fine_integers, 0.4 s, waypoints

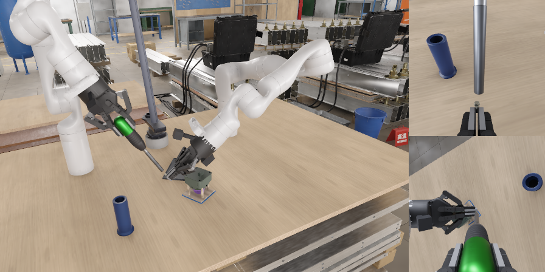R 408 -203 290, 14 48 -87, -22 -84 -50, 32. L 444 -83 120, -19 -73 -66, -97 25 0, 2. Camera 1184 -330 605, -82 39 -43, 45 89 -3
40841,-20327,28971,-26017,3428,-1065,3220,44397,-8261,11962,14582,-18874,6623,152

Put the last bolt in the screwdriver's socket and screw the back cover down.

40835,-20346,29055,-25996,3426,-1072,40,44123,-8694,12756,14586,-18871,6624,0
